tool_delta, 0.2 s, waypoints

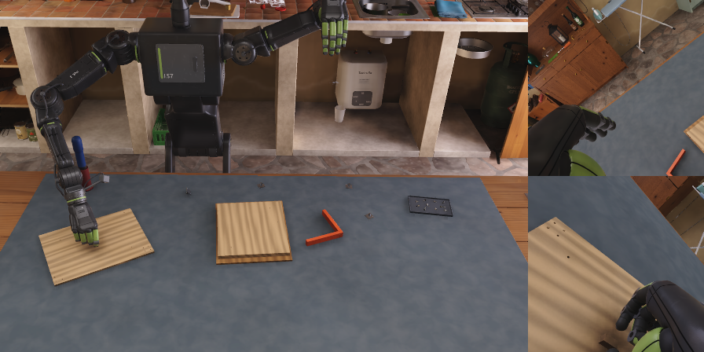R -539 1185 1318, 1 100 -2, 48 -2 -88, 11, tips 17 29 107, 17 66 108, 6 43 74, -10 40 66, -21 39 60. L 185 585 1518, 0 100 0, 0 0 100, 96, tips 15 12 123, 21 -106 124, 4 -106 125, -13 -107 122, -28 -104 102. Base. Camera 1201, 1 57 82, 100 -1 0

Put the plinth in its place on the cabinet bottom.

R502499509500500500495t500504499i501496498m500500498r500500498l500500498 L500500500
